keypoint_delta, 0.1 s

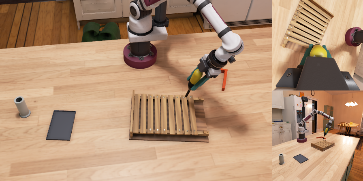R 220 822 796, -40 90 15, -27 -27 92, 34. Camera 995, 0 74 68, 100 0 0

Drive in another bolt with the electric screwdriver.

R503488525504498483509513467
